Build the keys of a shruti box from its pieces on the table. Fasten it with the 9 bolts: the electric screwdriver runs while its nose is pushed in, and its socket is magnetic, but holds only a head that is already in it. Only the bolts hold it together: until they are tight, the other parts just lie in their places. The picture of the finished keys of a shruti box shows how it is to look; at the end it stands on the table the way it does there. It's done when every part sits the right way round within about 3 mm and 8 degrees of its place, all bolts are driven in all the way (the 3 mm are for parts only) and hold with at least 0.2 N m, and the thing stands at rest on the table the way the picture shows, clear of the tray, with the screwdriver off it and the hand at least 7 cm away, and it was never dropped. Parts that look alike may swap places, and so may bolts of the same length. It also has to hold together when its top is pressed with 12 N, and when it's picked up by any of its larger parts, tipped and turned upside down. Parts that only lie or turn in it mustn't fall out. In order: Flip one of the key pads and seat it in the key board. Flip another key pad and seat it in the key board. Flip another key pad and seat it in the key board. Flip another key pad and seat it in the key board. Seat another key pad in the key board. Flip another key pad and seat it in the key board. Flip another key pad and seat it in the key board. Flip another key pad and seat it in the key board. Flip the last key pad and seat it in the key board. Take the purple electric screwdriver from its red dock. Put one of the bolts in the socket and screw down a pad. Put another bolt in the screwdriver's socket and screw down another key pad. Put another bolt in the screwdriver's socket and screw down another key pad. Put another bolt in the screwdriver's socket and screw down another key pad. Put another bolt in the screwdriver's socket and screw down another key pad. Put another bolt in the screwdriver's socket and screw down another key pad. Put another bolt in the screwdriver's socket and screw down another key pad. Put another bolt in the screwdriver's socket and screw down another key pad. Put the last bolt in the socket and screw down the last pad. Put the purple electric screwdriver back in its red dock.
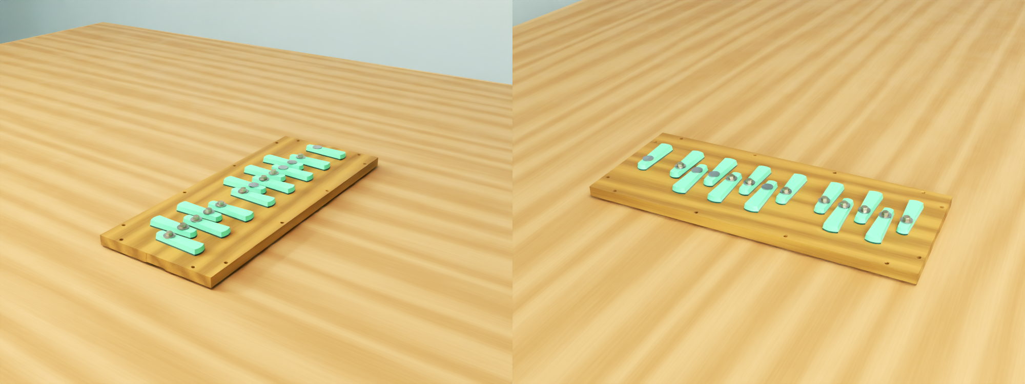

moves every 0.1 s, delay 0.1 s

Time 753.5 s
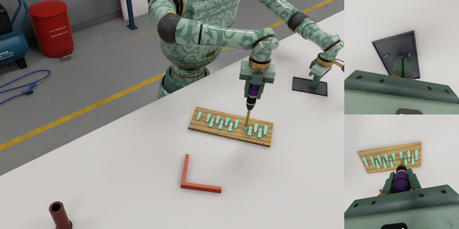C543 R570695484501600498598498480033e500637499 L656737551495600506431501428002e646693618

hold
hold
hold
hold
R499503500 L500498500
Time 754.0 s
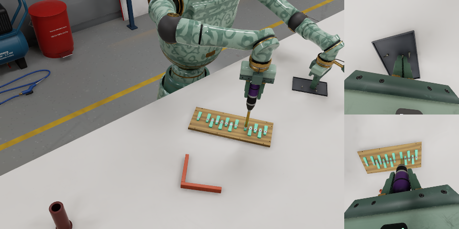C543 R570695484501600498598499480033e501637499 L656737551495600506431501428002e646693618

L500494500
L499488500
R500503501 L498483500500498501500
L496481499500493502500
L494483498500487503500
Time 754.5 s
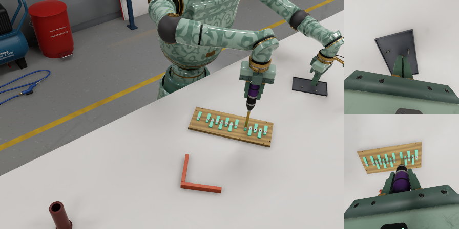C543 R570695484501600498598498480033e500637499 L655731550494600506433500426002e647691618

L490488496499480505500
R499503500 L487492494498473507500
L485495493499469508500
R500503500 L484496492500467509500
R500503500 L483497492501467510500e499502502
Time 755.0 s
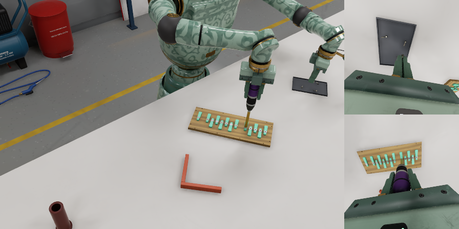C543 R570695484501600498598499480033e501637499 L648726547480598498478494403002e650687619

Re499506499 L483497492502467510500
R499503501 L483497492503467511500
L484497493504468512500
L484497493505468513500
R500503500 L483497493505468513500
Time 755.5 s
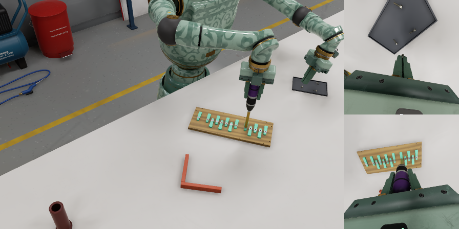C543 R570695484501600497598498480033e500638499 L639725543465593487538502408002e650687621

L483497492506469514500
L483497492508470515500
R499504500 L483497493509470515500
L483497493509470515500
L484497493510471516500
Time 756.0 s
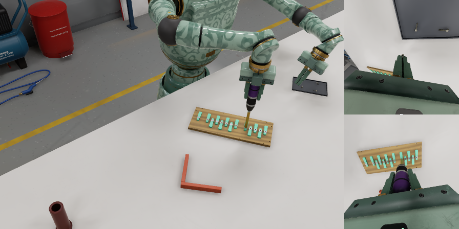C543 R570696484501600498598498480033e500639498 L629723539452584476578529444002e650689623

L484497493511472517500
L484496492512473518500
L484496492512473518500e498507502
L484496493513474519500
L484496493514475520500
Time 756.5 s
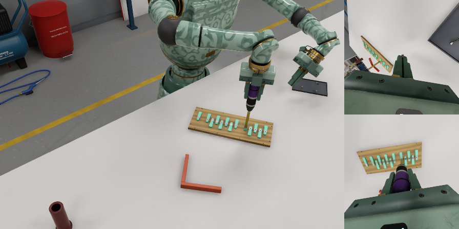C543 R570696484501600498598498480033e500639498 L621721535440573467578562496002e649691624

L484496493515476520500
L483496492516477520500
L483496493517477521500
R500503500 L484496493517478521500
L485496493517479521500
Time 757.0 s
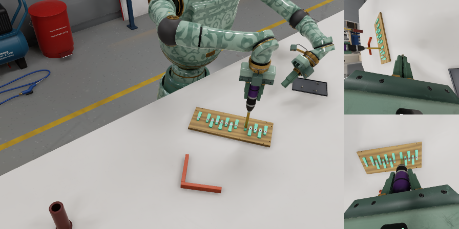C543 R570696484501600498598499480033e500639498 L612719531431560459542579545002e648693625

L484496493518481522500
R499503501 L484496493518482523500
L485496493519482523500
L485496493520483523500
R500503500 L485495493520485524500
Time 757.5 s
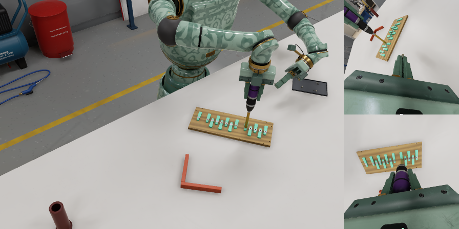C543 R570696484501600497598498480033e500639498 L604717526424545452490564576002e647696624

L485495493520486524500
L485496494521487524500
L485496495520488524500
R499503500 L486496495519489523500
L488499496516492520500
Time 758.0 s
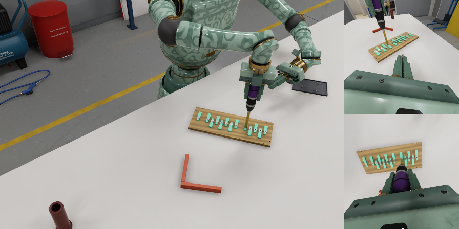C543 R570696484501600498598499480033e500639498 L597714523420528448451519585002e644699624

L492502496513494515500
L495504497508497509500
L497505498503498504500
hold
L500501500500500500500
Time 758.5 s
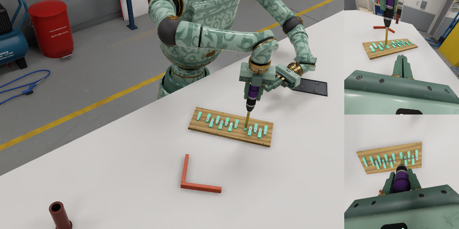C543 R570696484501600498598498480033e500639498 L594716521419522446445500583002e642701624

hold
R500504500
hold
hold
R499503500
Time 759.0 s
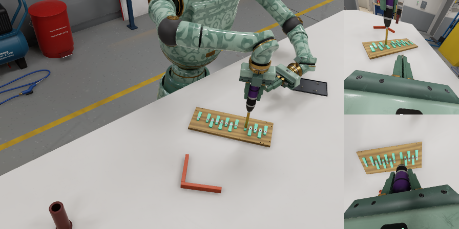C543 R570696484501600498598499480033e501639498 L594716521419523446445500583002e642701623

hold
hold
hold
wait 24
R500503501
R501503503499500501500
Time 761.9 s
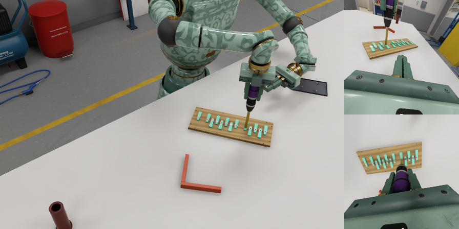C543 R570696484501600498598498480033e500639498 L594716521419523446445500583002e642701623

R503502505496500502500
R505502509494500504500
R507502512491500506500
R509503514489500507500
R509503515488500508500
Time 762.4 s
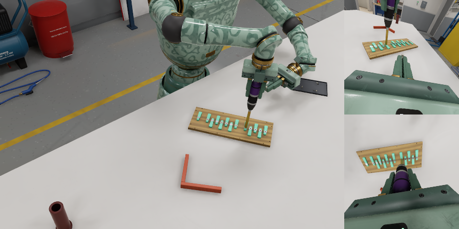C543 R572696487495599488598502480033e505636500 L594716521419523446445500583002e642701623

R509505516488500508500
R508505515489500507500
R506504512491500506500
R504503508494500504500
R502501504497500502500
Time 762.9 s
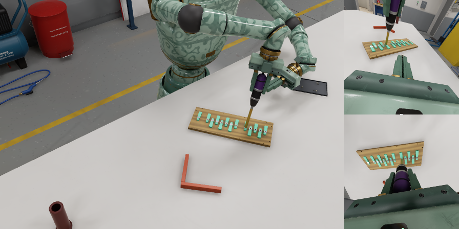C543 R577698495482592467597511478033e519630506 L594716521419523446445500583002e642701623

R501499503499500501500
R501497502
R501495502
R500494502
R500495502
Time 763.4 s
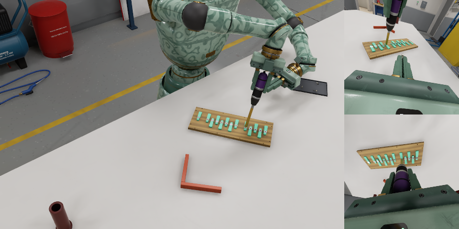C543 R578697496480592465597512478033e520630506 L594716521419523446445500583002e642701623

R500495502
R501494502
R501494502
R501494503
R501493504500500500500
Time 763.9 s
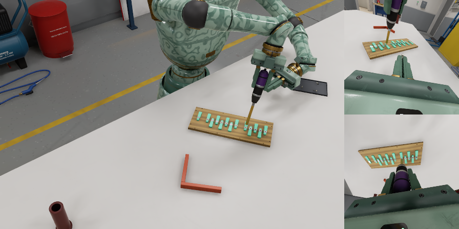C543 R578695497481592465597512478033e520628507 L594716521419523446445500583002e642701623

R503490507502501499500
R508484513504503496500
R513477520507505493500
R517470529510507491500
R519466534512508490500
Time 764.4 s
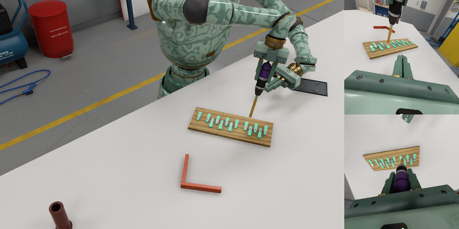C543 R582689502484595472596508475033e521624509 L594716521419523446445500583002e642701623

R521464535513508490500
R520468532512508491500
R516477526510506492500
R511486518507504494500
R505495510504502497500
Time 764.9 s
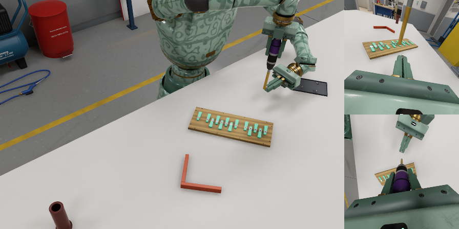C543 R592673519498600494593500462033e522617513 L594716521419523446445500583002e642701623

R501500505502501499500
hold
hold
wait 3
R500498501
hold
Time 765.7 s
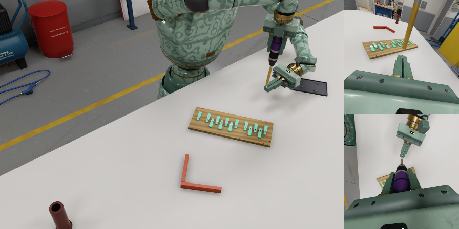C543 R593672522501600498592499460033e522618513 L594716521419523446445500583002e642701623

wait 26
R499500501
R500502501
R500504501
R501506503
R501506503
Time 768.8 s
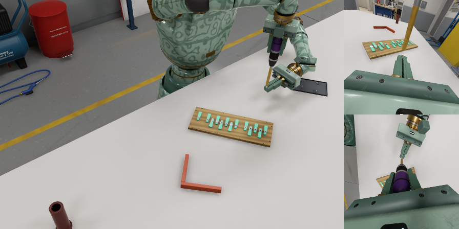C543 R593674522500600498592499460033e522619512 L594716521419523446445500583002e642701623

R501504503
R501502502
R500501501
R500500500
hold
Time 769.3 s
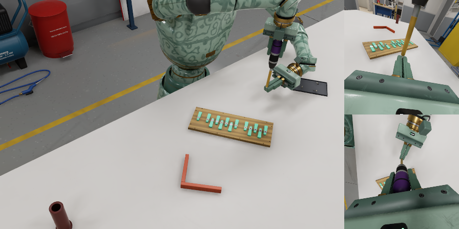C543 R594677523500600498592499460033e523620512 L594716521419523446445500583002e642701623

R499499500500496499500
R499499501500489499500
R499499501500485500500
R500500501500485500500
R500500501500485499500
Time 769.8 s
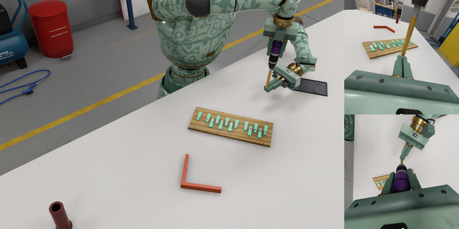C543 R594677522501600498596499473033e523621512 L594716521419523446445500583002e642701623

R499499501500484499500
R499499501500484499500
R499499501500485500500
R499499500500493500500
R500498500500504500500
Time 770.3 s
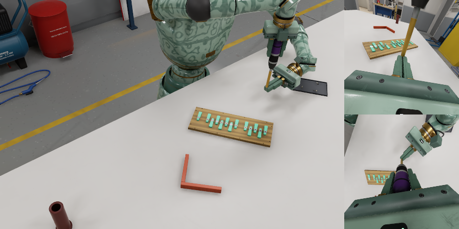C543 R594677522502600498600498503033e523624510 L594716521419523446445500583002e642701623

R500498500500507500500
R499499501 L500499501
hold
hold
hold
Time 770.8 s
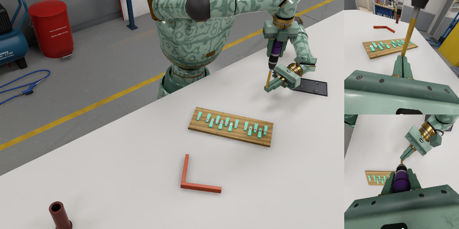C543 R594677522502600499600498496033e523624510 L594716521419523446445500583002e642701623

hold
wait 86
L500499500500500500514
L500499500500500500508
hold
R500496501 L501499502
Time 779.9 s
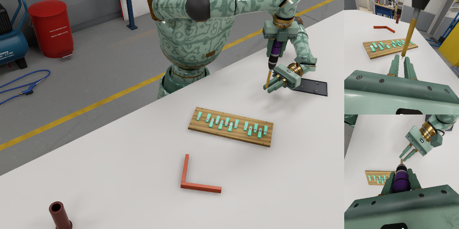C543 R594677522502600498600498496033e523624510 L594716521419523446445500583010e643701623

R500494501 L503498504
R499490499500501500500 L508497506498501498500
R497487496500502500500 L512497508496502495500
R493489489500504500500 L515498508492504490500
R489495480500506500500 L515500508487506484503
